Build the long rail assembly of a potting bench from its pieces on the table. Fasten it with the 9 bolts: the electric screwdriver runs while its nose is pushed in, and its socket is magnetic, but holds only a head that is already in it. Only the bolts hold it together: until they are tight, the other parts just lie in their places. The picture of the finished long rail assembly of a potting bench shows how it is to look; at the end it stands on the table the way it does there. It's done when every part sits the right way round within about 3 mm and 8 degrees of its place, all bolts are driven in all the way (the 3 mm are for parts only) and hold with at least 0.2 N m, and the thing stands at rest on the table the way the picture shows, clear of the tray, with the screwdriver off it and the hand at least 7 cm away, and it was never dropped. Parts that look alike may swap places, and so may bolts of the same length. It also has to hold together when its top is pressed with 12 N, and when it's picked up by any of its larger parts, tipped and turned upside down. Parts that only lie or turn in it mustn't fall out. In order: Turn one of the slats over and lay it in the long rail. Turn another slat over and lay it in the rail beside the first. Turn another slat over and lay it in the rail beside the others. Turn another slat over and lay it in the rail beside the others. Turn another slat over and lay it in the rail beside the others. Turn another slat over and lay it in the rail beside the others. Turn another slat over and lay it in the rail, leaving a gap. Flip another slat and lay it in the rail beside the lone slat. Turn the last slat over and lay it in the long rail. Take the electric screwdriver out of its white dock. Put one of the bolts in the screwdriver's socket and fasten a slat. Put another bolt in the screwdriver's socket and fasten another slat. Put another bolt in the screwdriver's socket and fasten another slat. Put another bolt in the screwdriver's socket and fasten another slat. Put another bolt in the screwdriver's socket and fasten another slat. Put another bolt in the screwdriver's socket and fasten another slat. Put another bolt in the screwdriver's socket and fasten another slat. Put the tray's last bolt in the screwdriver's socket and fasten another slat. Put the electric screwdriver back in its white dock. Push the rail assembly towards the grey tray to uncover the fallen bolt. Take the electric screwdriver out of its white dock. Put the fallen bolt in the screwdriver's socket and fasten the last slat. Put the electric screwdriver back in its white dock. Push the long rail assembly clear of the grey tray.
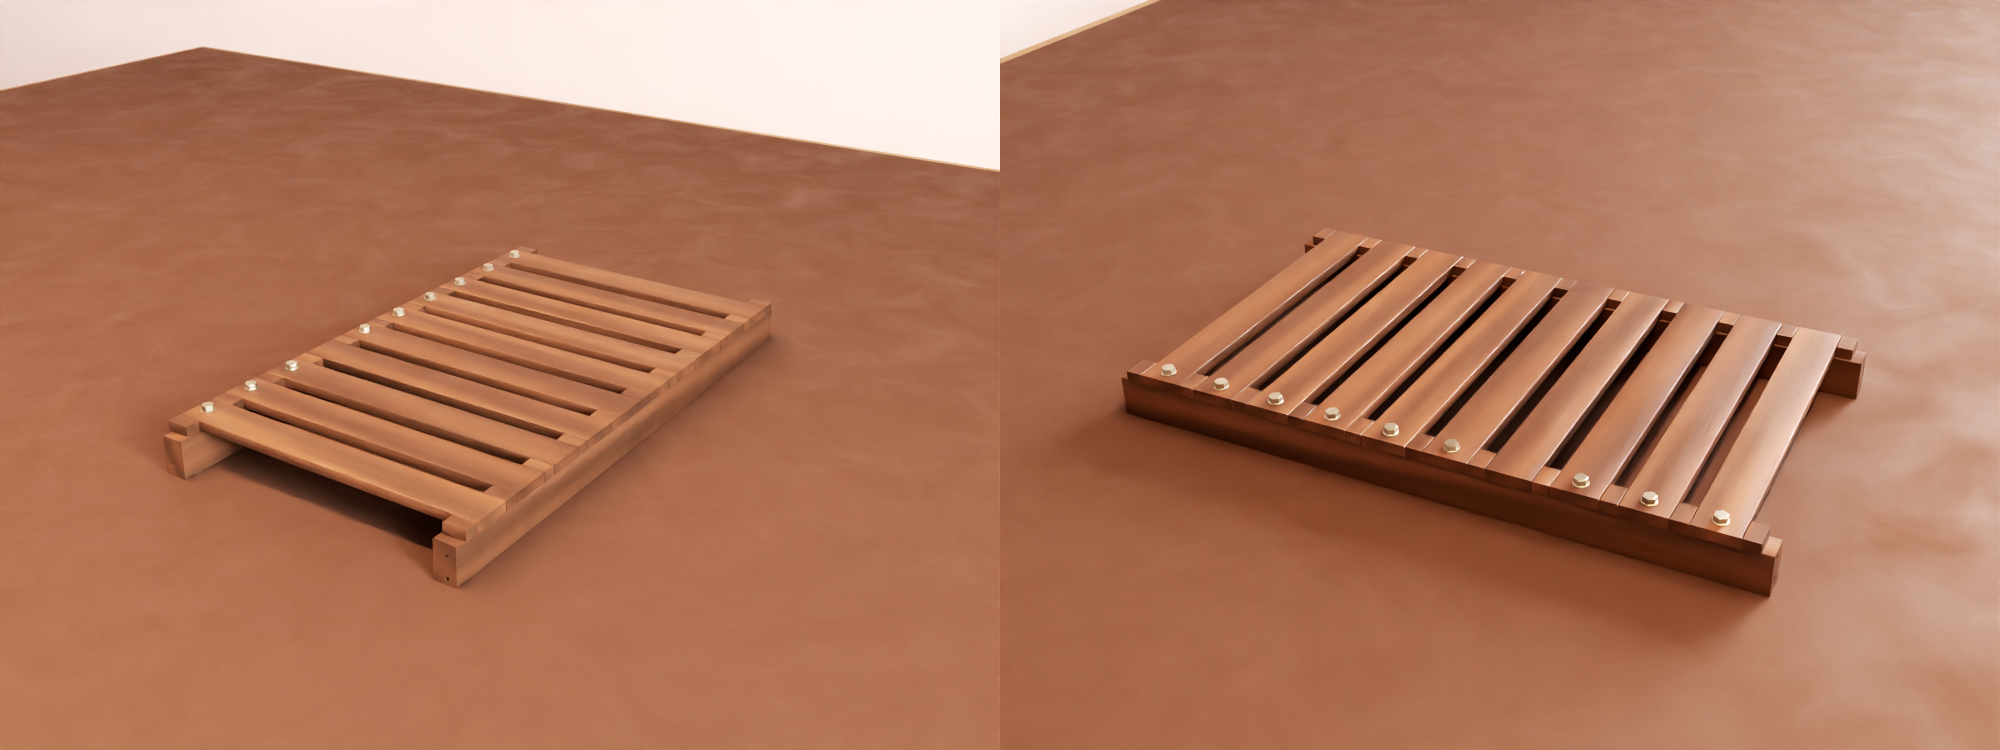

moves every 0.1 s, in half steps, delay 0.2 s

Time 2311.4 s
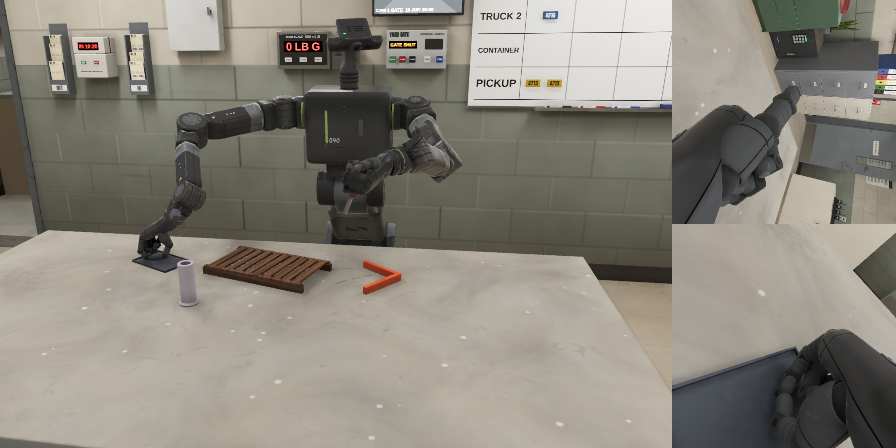C518 R371656644489599502401489496000t517539605i519552607m507544571r490540563l479539556e384572713 L494568564406467494514447583000t568406580i522462569m505468559r489469558l472460571e573587656

Rm500500497r500501498
R495496505l500501499
R502494500
R502490500r499501499
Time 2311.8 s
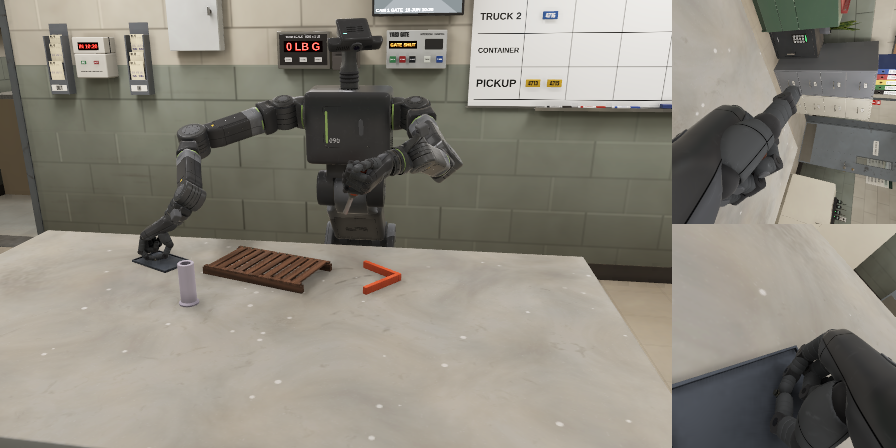C518 R372656644490599503401490496000t517539605i520552607m507544567r490540559l479540554e384582717 L494568564406467494514446583000t568406580i522462569m505468559r489469558l472460571e573587656

R504482500
R502476502i500496498
R502474502t501503499m500501499r500501499l500501499
R502478502m500501498r500501498
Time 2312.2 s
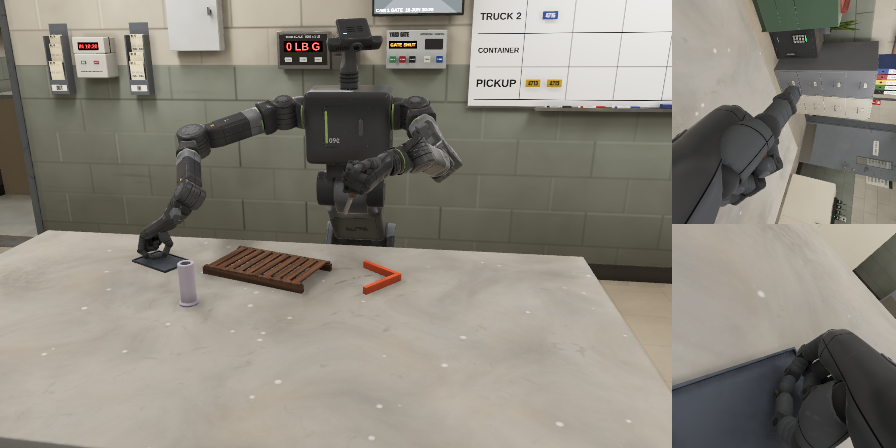C518 R372654644489599503401489496000t517539605i520552607m507544566r490542558l479540553e383581718 L494568563406467494514447583000t568406580i522462569m505468559r489469558l472460571e573587656

R502486500m500501498l500501498
hold
R502496502m500500499r500501499
hold
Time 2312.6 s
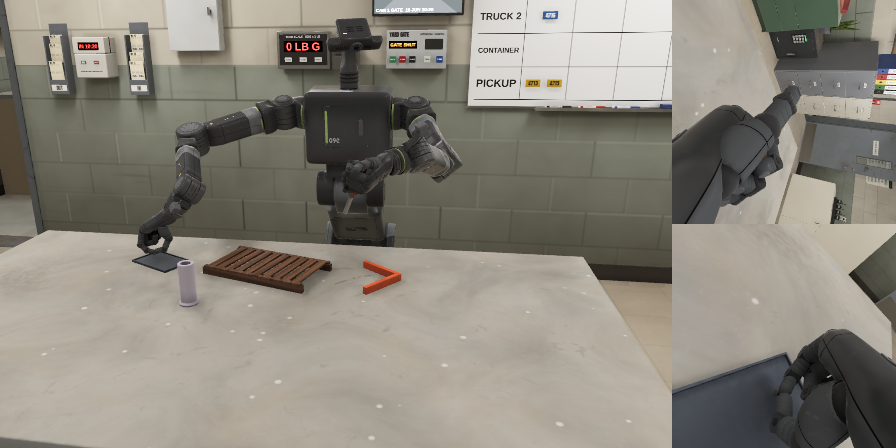C518 R372650644489599502401489496000t517539606i519551607m507545564r490542557l478542552e383580718 L494568564406467494514447583000t568406580i522462569m505468559r489469558l472460571e573587656

hold
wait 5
R508496501
R523492497497498494500
R541486493494494485500
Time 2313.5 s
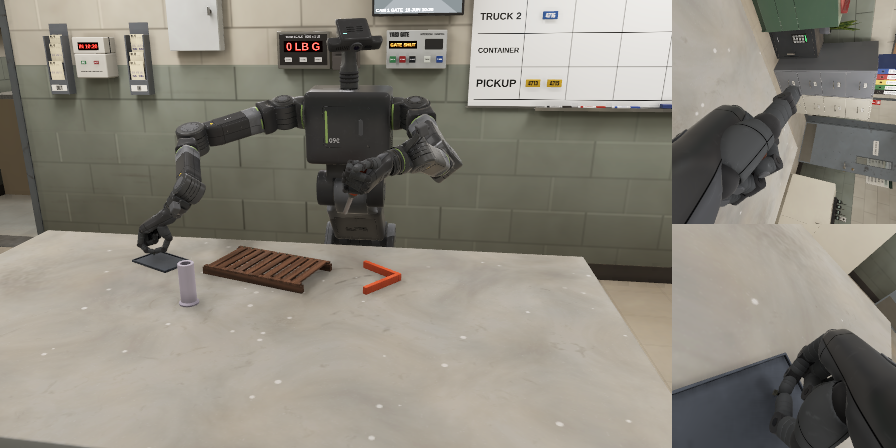C518 R372650644489599503401489496000t517539606i519551607m507545563r490543556l478542551e383580718 L494568564406467494514447583000t568406580i522462569m505468559r489469558l472460571e573587656

R563480491491492477500
R582478489489490471500
R588480484488488466500
R589482480486488466500e498494502
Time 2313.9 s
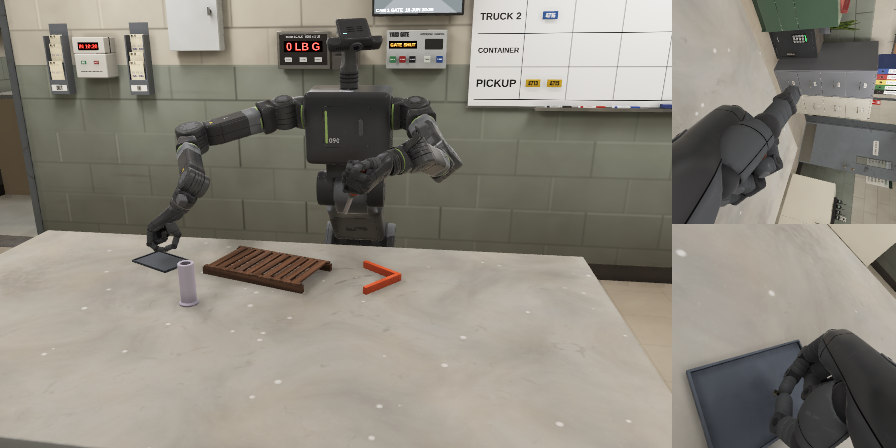C518 R382647643502600497400501492000t517539606i519551607m507545563r490543556l478542551e382579720 L494568564406467494514447583000t568406580i522462569m505468559r489469558l472460571e573587656

R587482478486488466500
R587480478486488466500
R589482482488488466500
R592482485488488466500
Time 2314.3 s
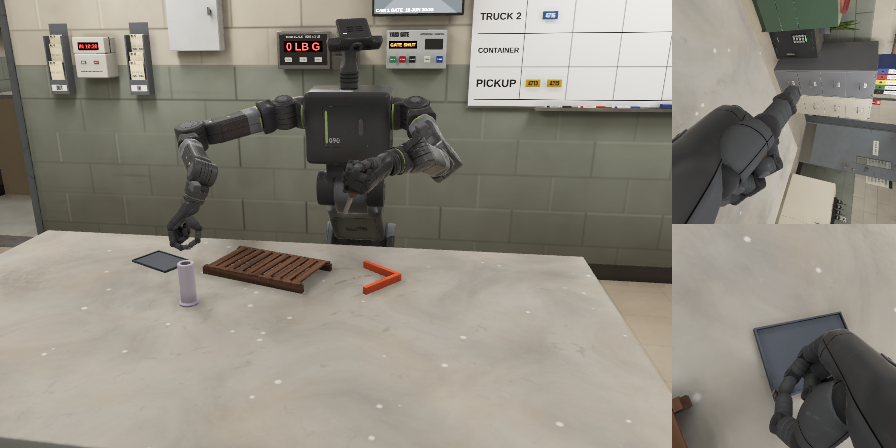C518 R401643638526596489405524482000t517539606i519551607m507545563r490543556l478542551e381578721 L494568564406467494514447583000t568406580i522462569m505468559r489469558l472460571e573587656

R595482483486488466500
R595482481486488466500e505508493
R593484481486486466500
R589482480486488466500
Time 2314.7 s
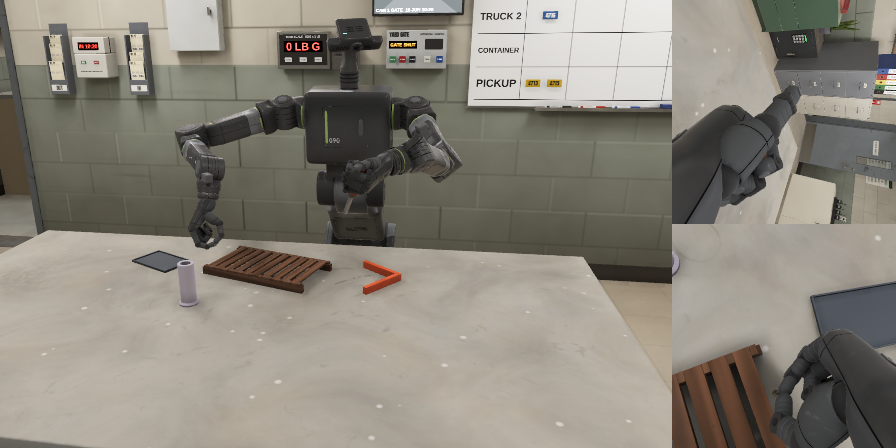C518 R420638635550585484415544471000t517539606i519551607m507545563r490543556l478542551e382581721 L494568564406467494514447583000t568406580i522462569m505468559r489469558l472460571e573587656

R589482480486488466500
R591482480486488466500
R593484479486488466500
R591484478488488468500e521524478
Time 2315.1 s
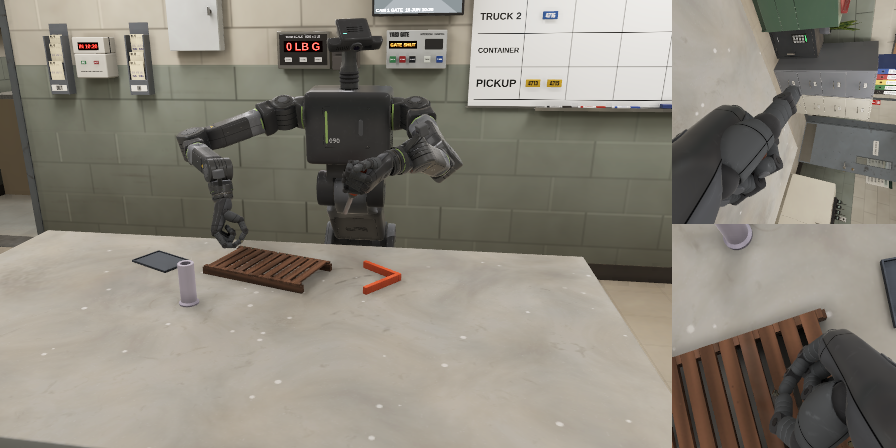C518 R439634631570569482431559459000t518539606i519551607m507545563r490543556l478542551e383584719 L494568564406467494514447583000t568406580i522462569m505468559r489469558l472460571e573587656

R591484478488488468500
R593484481486488466500
R595486481486488466500
R593486477486488466500
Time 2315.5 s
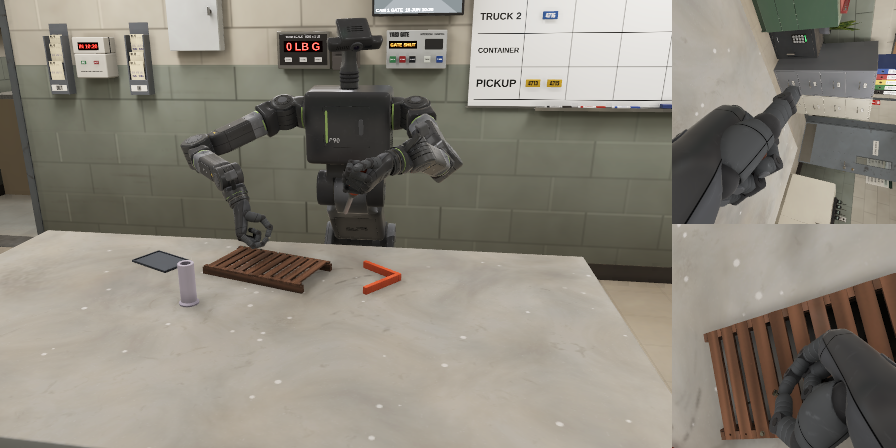C518 R457630626586549483450569448000t518539606i519551607m507545563r490543556l478542551e388589714 L494568564406467494514447583000t568406580i522462569m505468559r489469558l472460571e573586657

R593486477486490466500e542540469
R595488477486490466500
R593486479486488466500
R593486479486488466500
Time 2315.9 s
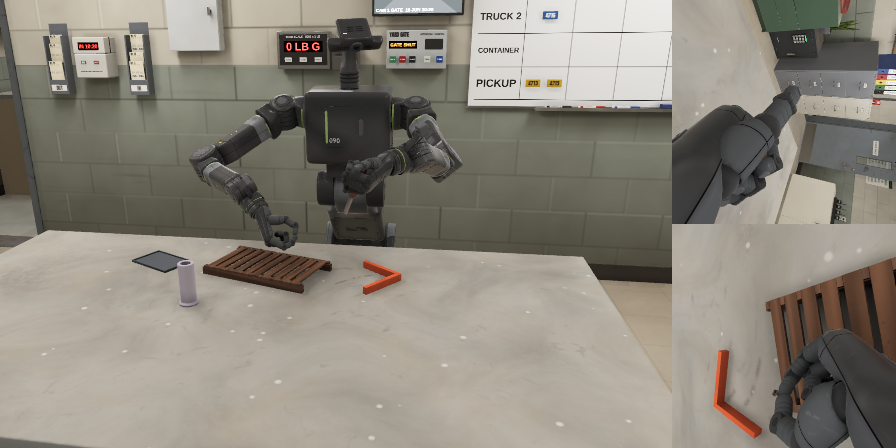C518 R476627622596524487473573437000t518539606i519551607m507545563r490543556l478542551e395598709 L494568564406467494514446583000t568406580i522462569m505468559r489469558l472460571e573587656

R591486478488490468500
R589486480487490470500
R570488486491492475500
R547492491494494483500
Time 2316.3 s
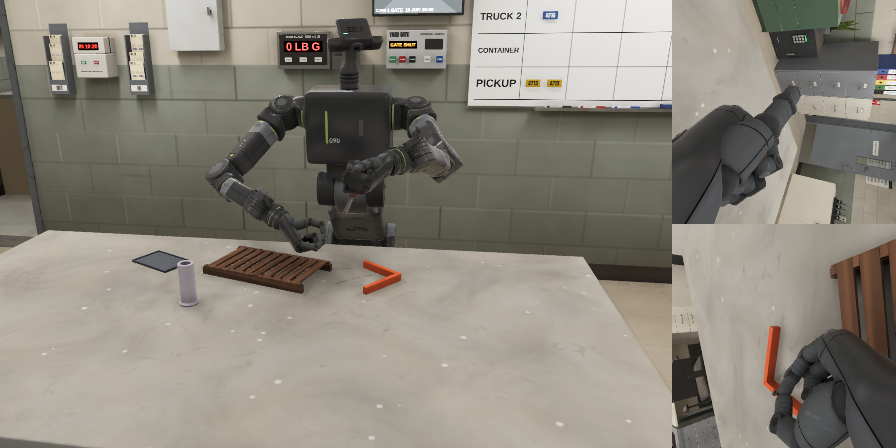C518 R495624618600500495496571429000t518539606i519551607m507545563r490543556l478542551e409609703 L494568563406467494514446583000t568406580i522462569m505468559r489469558l472460571e573587656

R522494499497498492500
hold
hold
hold
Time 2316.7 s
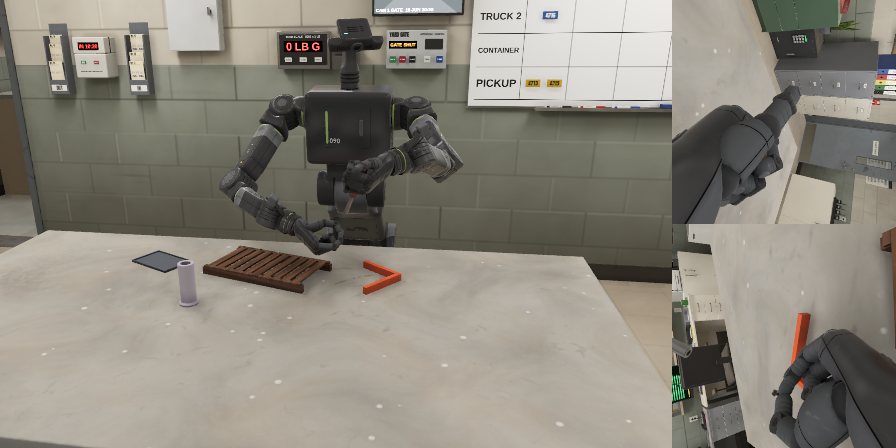C518 R503622616599489498506568427000t518539606i519551607m507545563r490543556l478542551e420615700 L494568563406467494514447583000t568406580i522462569m505468559r489469558l472460571e573587656

hold
hold
R500498502
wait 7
Ri501496497
hold
hold
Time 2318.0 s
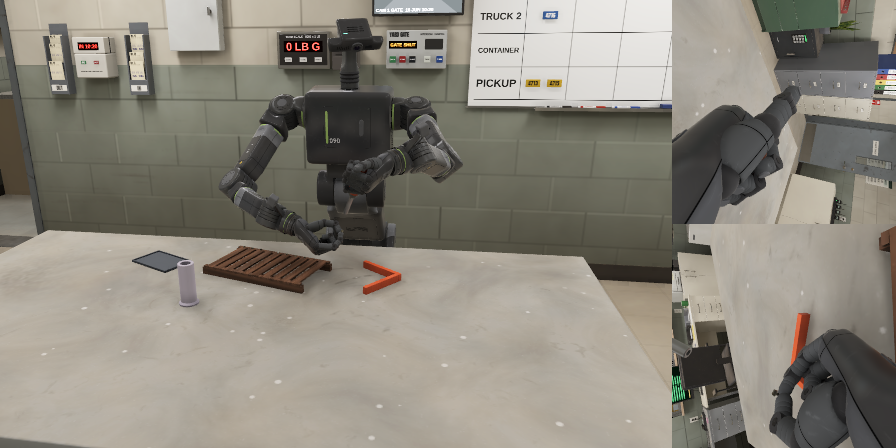C518 R503623616599489498506568427000t518539606i519551607m507545563r490543556l478542551e420615700 L494568563406467494514447583000t568406580i522462569m505468559r489469558l472460571e573587656

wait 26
L500498504
L495504511500500498500
R502496502498502502500 L490512519499502494500
L484524530497504492500
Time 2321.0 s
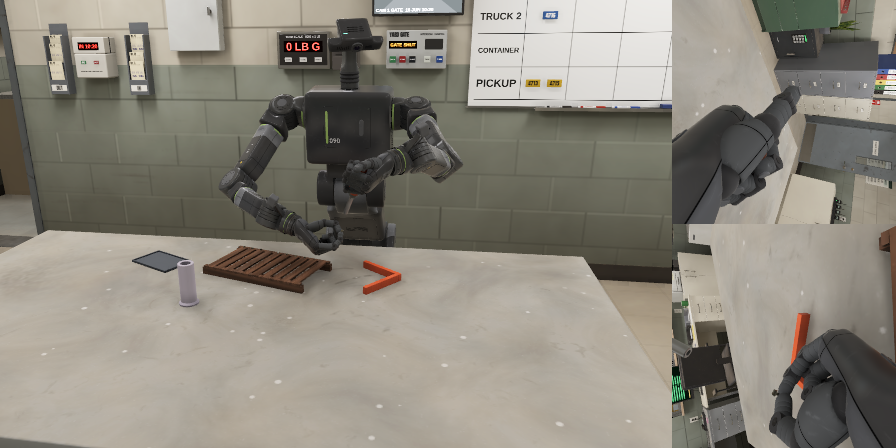C518 R503623616599489498506568427000t518539606i519551607m507545563r490543556l478542551e420615700 L494568564406467494514447583000t568406580i522462569m505468559r489469558l472460571e573587656

R500496502500502502500 L481530540497504490500
R500496504500502502500 L479536544497504490500
R500496504500502502500 L479534544497504490500
R500496502500502502500 L479532540497504490500
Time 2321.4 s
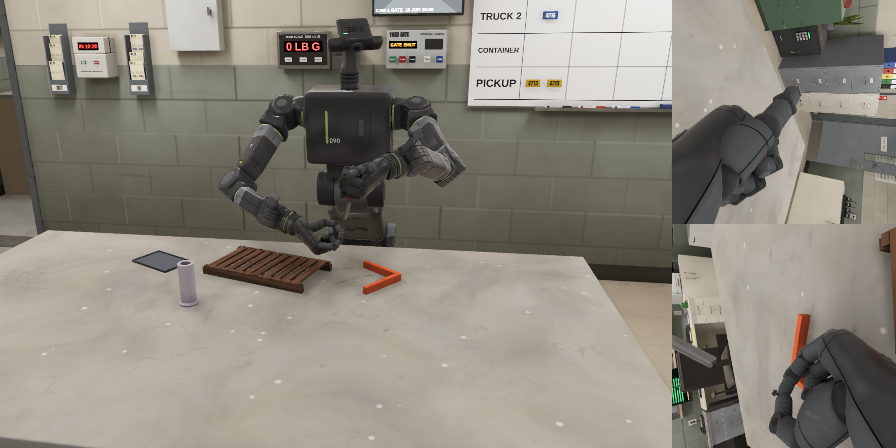C518 R503623616600491497504567426000t518539606i519551607m507545563r490543556l478542551e419615700 L491574569404472497513447584000t568406580i522462569m505468559r489469558l472460571e576591658

R500496502498502502500 L487520529497502492500m500497497
L492508517
L497500508500502498500
hold
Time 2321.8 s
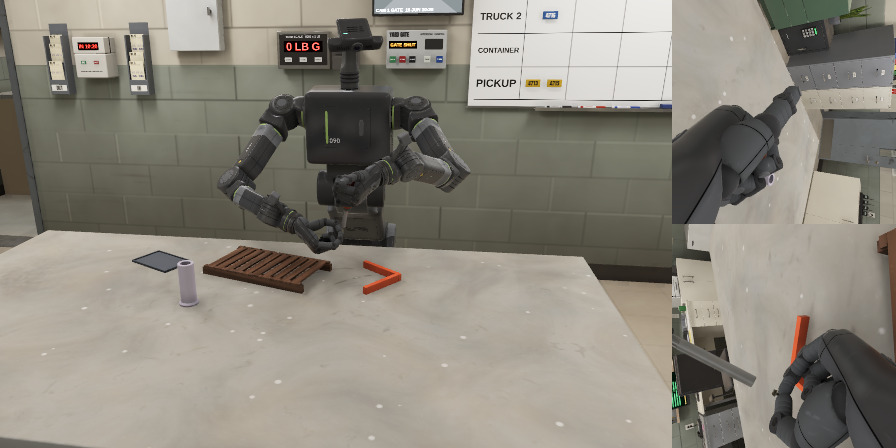C518 R503622616600492496502567426000t518539606i519551607m507545563r490543556l478542551e418614701 L487581576402478499511448585000t568406580i522462569m505468559r489469558l472460571e580595661

hold
hold
hold
hold
hold
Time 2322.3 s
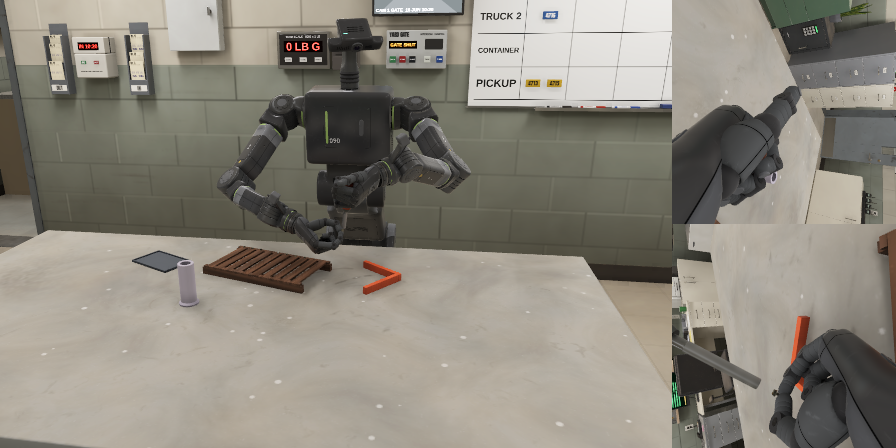C518 R503622616600492495502567426000t518539606i519551607m507545563r490543556l478542551e418614701 L487582577402478500511448585000t568406580i522462569m505468559r489470558l472460571e580595661

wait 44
R502494498500502498500
R504490496500504496500
R505490495500504496500
R505492495500504496500
R502490496
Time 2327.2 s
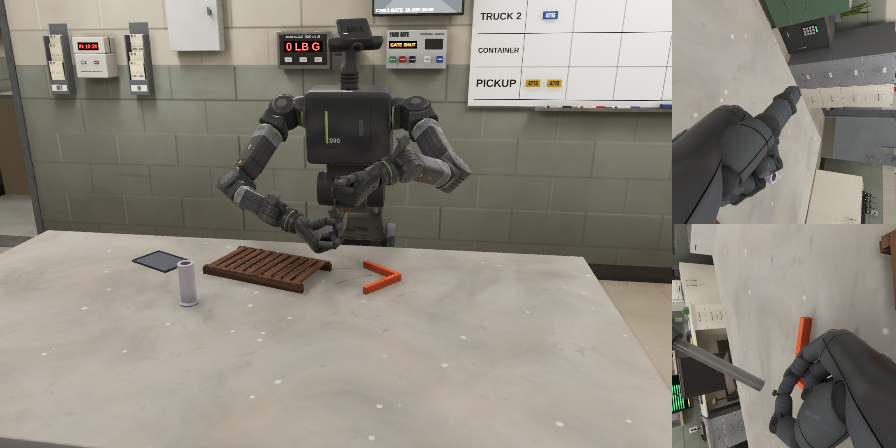C518 R504621615599490494502567426000t518539606i519551607m507545563r490543556l478542551e419614701 L487582577402478500511448585000t568406580i522462569m505468559r489470558l472460571e580595661

R502490498
R500490498
R500490498
R500490498
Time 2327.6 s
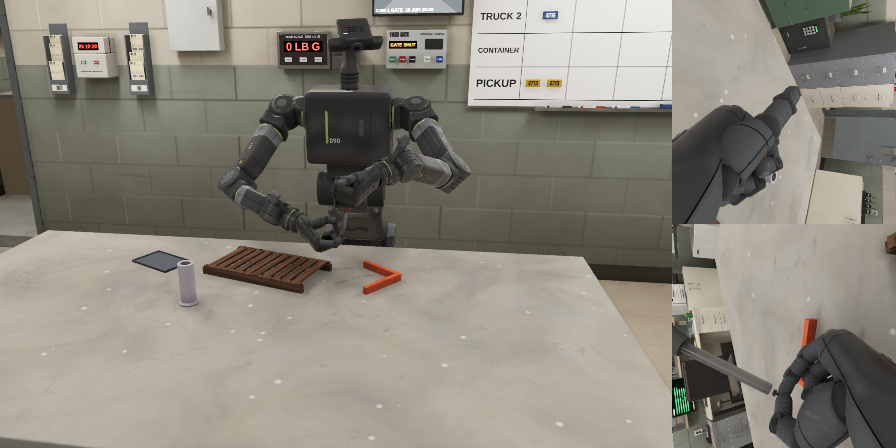C518 R504620614599489492502567426000t518539606i519551607m507545563r490543556l478542551e419614700 L487582577402478500512448585000t568406580i522462569m505468559r489470558l472460571e580595661

R500492500
R500494500
L498498504
hold
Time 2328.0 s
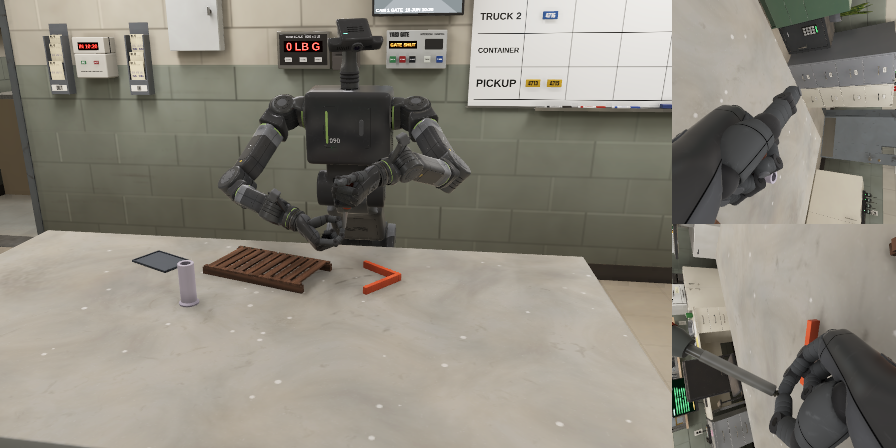C518 R504619613599489492502567426000t518539606i519551607m507545563r490543556l478542551e419614699 L487582577402478500512448585000t568406580i522462569m505468559r489470558l472460571e580595661

hold
R500498502
R500500504
R499502506
R499504508
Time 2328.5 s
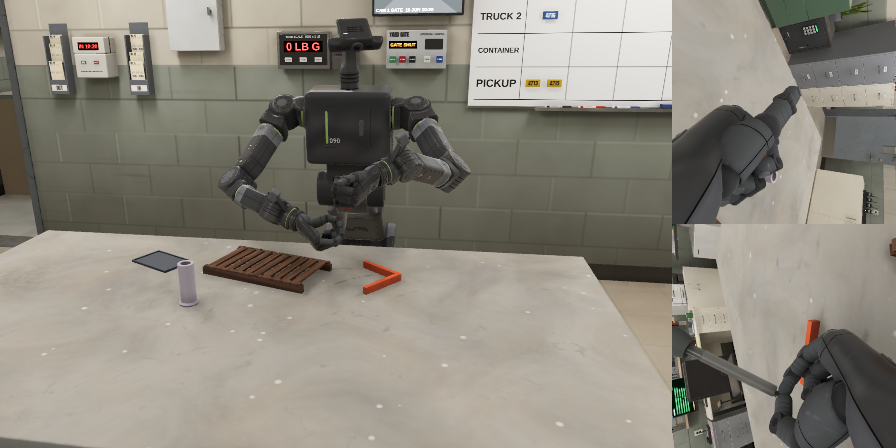C518 R504619613599489492502567426000t518539606i519551607m507545563r490543556l478542551e419614699 L487582577402479500512448585000t568406580i522462569m505468559r489470558l472460571e580595661

R499506510
R501508510
R501506508
R499502506
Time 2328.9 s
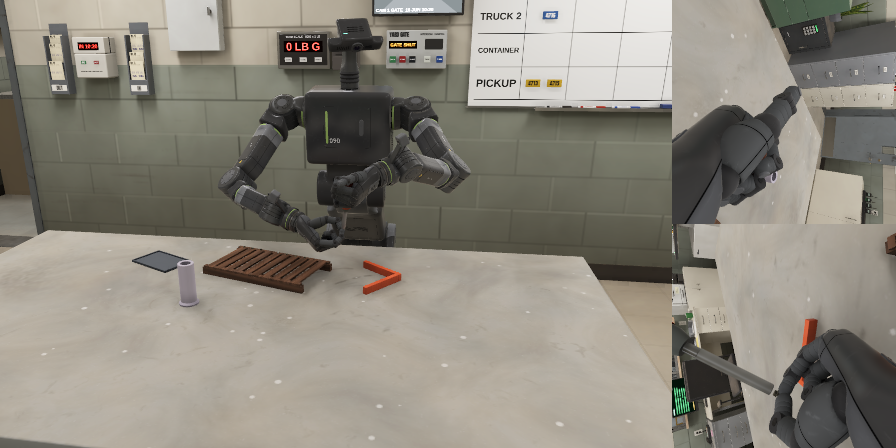C518 R504620614599489492502567426000t518539606i519551607m507545563r490543556l478542551e419614700 L487582577402478500512448585000t568406580i522462569m505468559r489470558l472460571e580595661

R500500504
hold
hold
hold
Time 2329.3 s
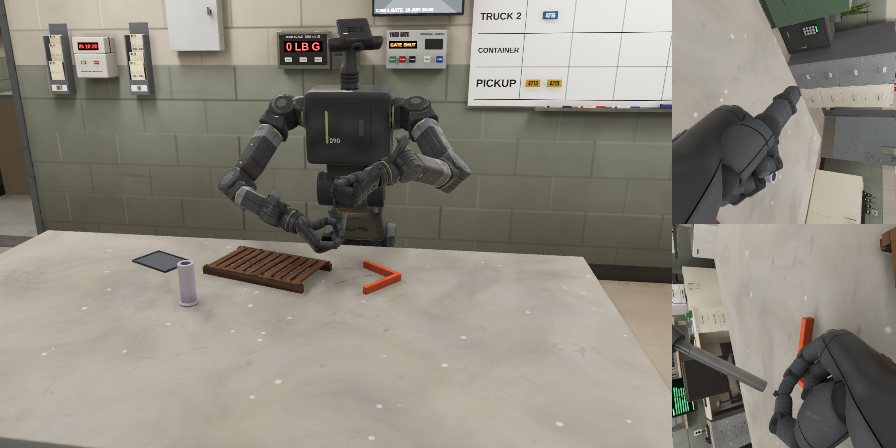C518 R504621615599489492502567426000t518539606i519551607m507545563r490543556l478542551e419615701 L487582577402478500512448585000t568406580i522462569m505468559r489470558l472460571e580595661

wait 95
R500494502500502500500e494492497
R498492502500506500500
R498492500498508500500
R498492500498508502500
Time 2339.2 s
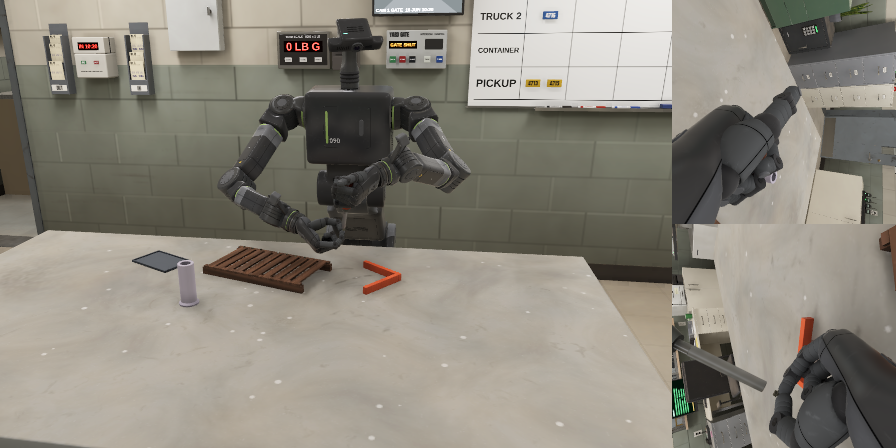C518 R504621615599489491501567426000t518539606i519551607m507545563r490543556l478542551e419615701 L487582577402478500511448585000t568406580i522462569m505468559r489470558l472460571e580595661

R500492498
R498492496500502500500
R500494496
R500492498
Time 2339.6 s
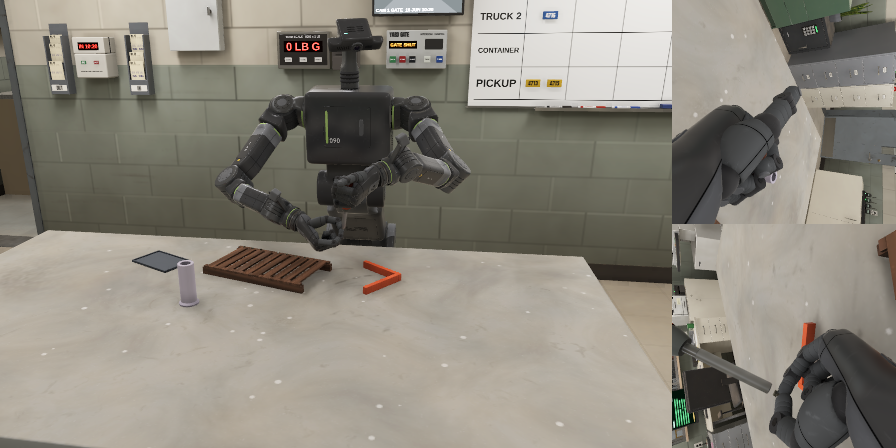C518 R504620614599489487497567425000t518539606i519551607m507545563r490543556l478542551e417613701 L487582577402478500511448585000t568406580i522462569m505468559r489470558l472460571e580595661

R500492500
R500494500
R500494500
Rt501503499
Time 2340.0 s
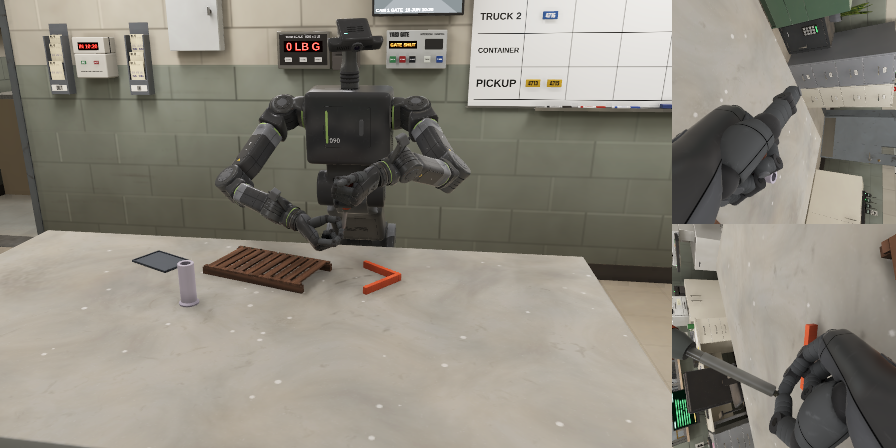C518 R504619613599489487497567426000t518539606i519551607m507545563r490543556l478542551e417613700 L487582577402478500512448585000t568406580i522462569m505468559r489470558l472460571e580595661

R500496500
hold
R502498504t500503499
hold
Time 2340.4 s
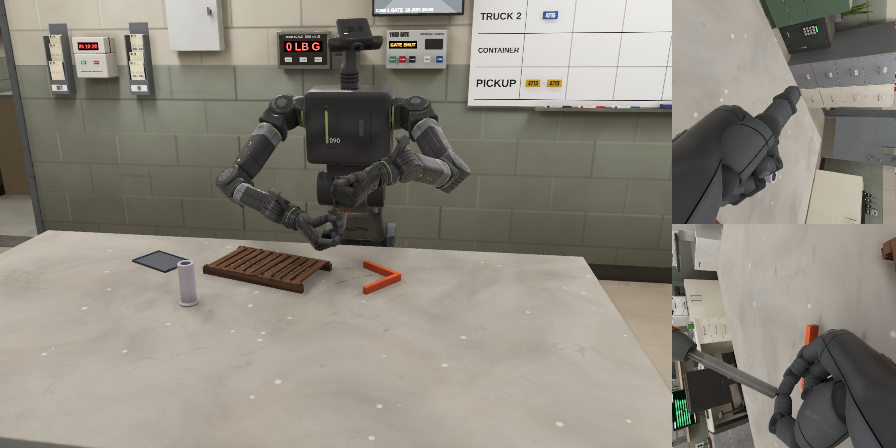C518 R504619613599489487497567426000t518538606i519551607m507545563r490543556l478542551e417612700 L487582577402478500511448585000t568406580i522462569m505468559r489470558l472460571e580595661

R499502508
R499504510
R499508510
R499508508
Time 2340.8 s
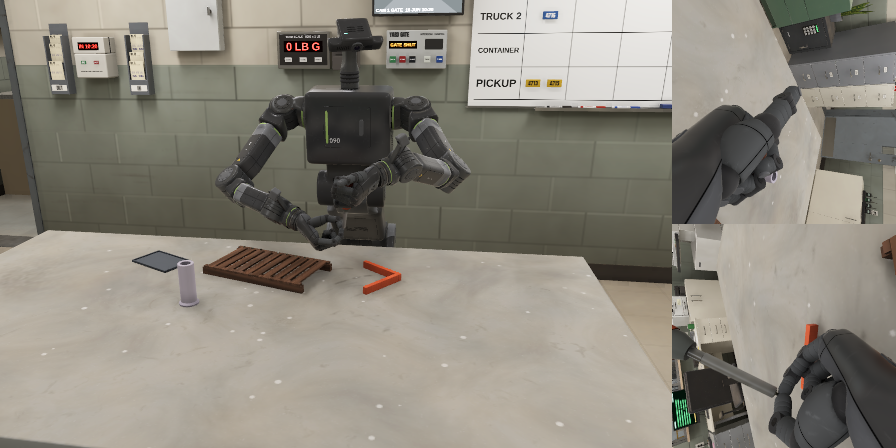C518 R504619613599489487497567426000t518538606i519551607m507545563r490543556l478542551e417613700 L487582577402478500512448585000t567406580i522462569m505468559r489470558l472460571e580595661

R499506508
R499500506t500504498i500497499
R500500504
hold
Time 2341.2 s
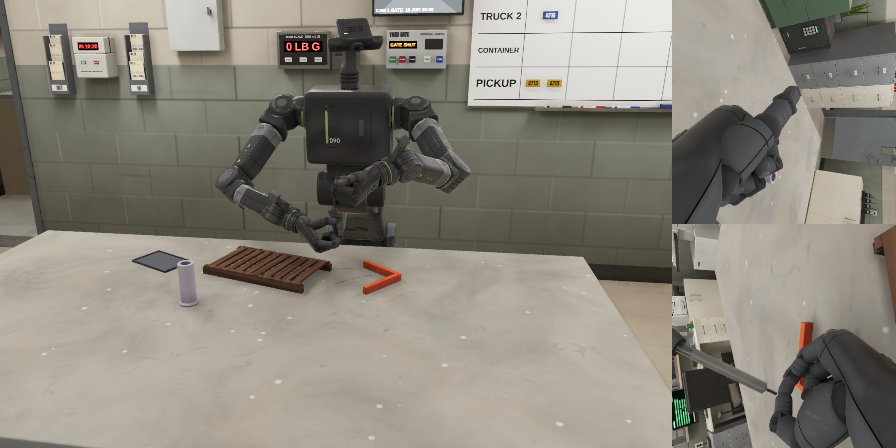C518 R504621615599489487497567426000t518540606i520550606m507545563r490543556l478542551e417614701 L487582577402478500511448585000t567406580i522462569m505468559r489470558l472460571e580595661

R500498502
Rt501504498i501497498
hold
hold
Rt500504498
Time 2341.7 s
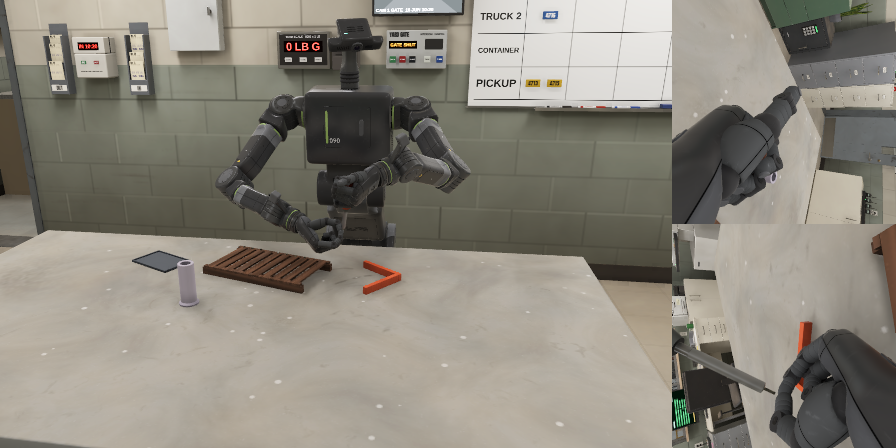C518 R504621615599489487497567426000t518540606i520550607m507545563r490543556l478542551e417614702 L487582577402478500511448585000t567406580i522462569m505468559r489470558l472460571e580595661

hold
hold
hold
hold
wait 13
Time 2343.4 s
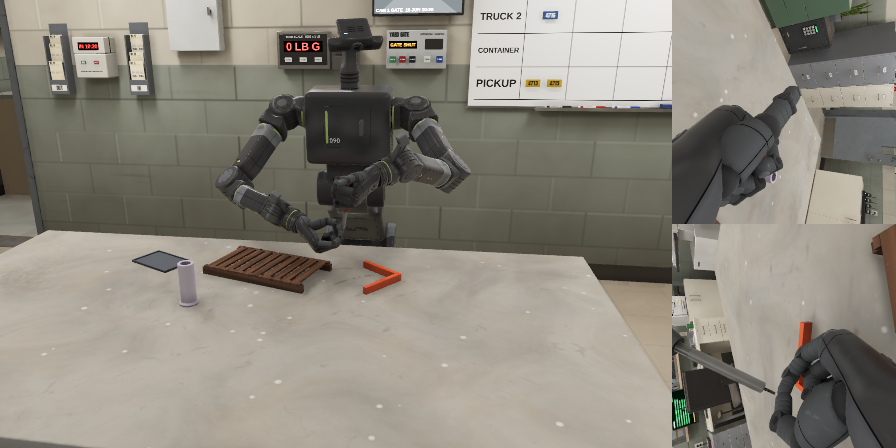C518 R504621615599489487497567426000t518540606i520550607m507545563r490543556l478542551e417614702 L487582577402478500512448585000t567406580i522462569m505468559r489470558l472460571e580595661

hold
hold
hold
hold
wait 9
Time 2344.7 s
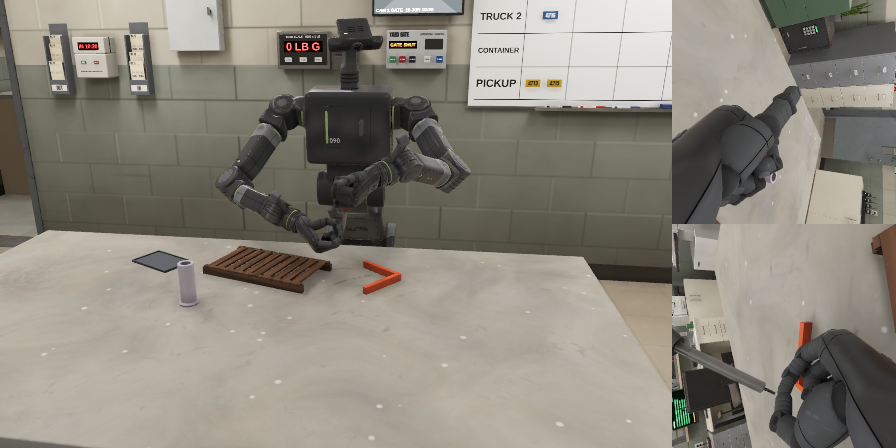C518 R504621615599489487497567426000t518540606i520550607m507545563r490543556l478542551e417614702 L487582577402478500512448585000t567406580i522462569m505468559r489470558l472460571e580595661

hold
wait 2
R493504509498500502500m500500501r500500501l500500501
R482516518498500504500t500503499i500501500m500499505r500499502l500500503
R474518517491496509500t500497500i499507501m500501507r500499505l501498506 L499496508498500500500
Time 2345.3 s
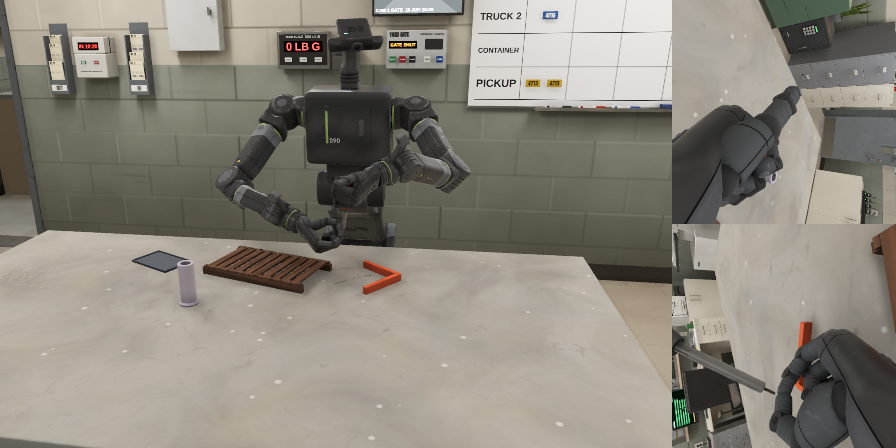C518 R504621615599489487497567426000t518540606i520550607m507545563r490543556l478542551e417614702 L487582577402478500512448585000t567406580i522462569m505468559r489470558l472460571e580595661

R471510509484492518500t500499500i499506501m500499509r500498508l501498507 L496498516496502500500
R473502503477488525500t499495501i498507501m500499507 L493500527492506501500
R476500501477488527500t499499500i499501500r500499504l500499503 L490500537488510503500
R476500501477488527500t500497500i499503500 L486500549484512502500
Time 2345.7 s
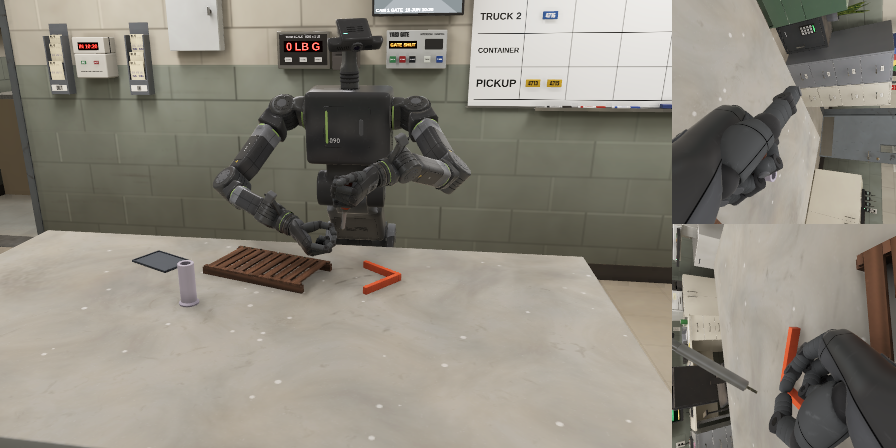C518 R499626618600498491494560420000t518539606i519556608m507544572r490541563l479540558e414615704 L486582579402478502513450586000t567406580i522462569m505468559r489470558l472460571e580596661

R474500499475488527500t500499500i500501500 L483500556479514504500
R474502499475488527500t500497500i500502500r500500501 L483500560479516504500
R474500499477490527500t500499500 L479502560479516504500
R474500501476490529500t500498500i500501500 L479502560479514504500
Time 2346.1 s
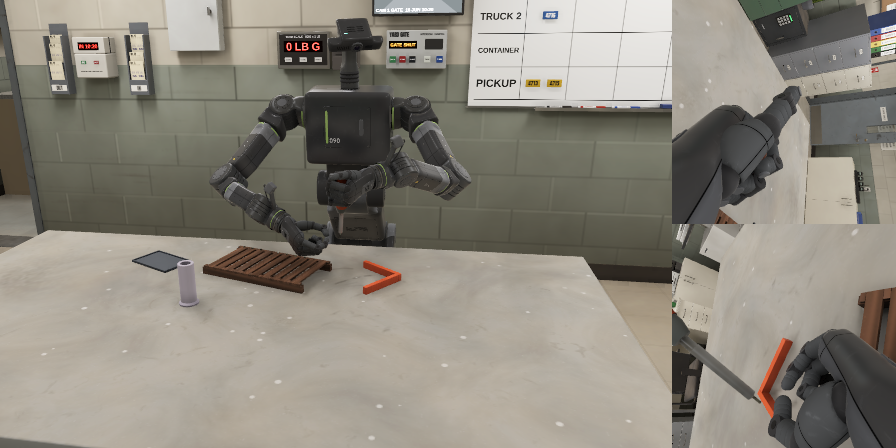C518 R493628618599516499491543410000t517536606i518558608m507543574r490541565l479539560e412612704 L483583589404476513522462590000t567406580i522462569m505468558r489470558l472460571e582602664

R478500501477488527500 L479502558479514504500
R478502501477488527500i500501500 L481500558479516504500e494528517
R478502501475488527500e486482496 L481500558479516504500
R478502501475488527500t500499500 L481502558479516504500
